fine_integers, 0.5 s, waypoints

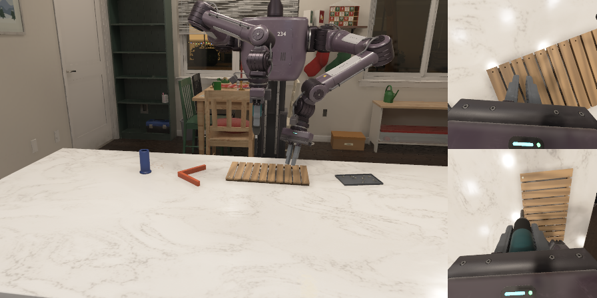R 526 -35 998, 0 0 -100, -100 0 0, 33. L 474 93 834, 33 -19 -93, -43 -90 3, 12. Base. Camera 1741 43 1273, -94 -15 -30, -16 99 0
52649,-3472,99752,22190,-22220,32,3311,47431,9271,83424,29055,-6530,5604,1225,0,0,0

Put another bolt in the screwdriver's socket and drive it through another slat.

52690,-3478,99883,22184,-22201,-13,0,46494,16273,83361,30261,9120,2624,1225,-14,3,-1
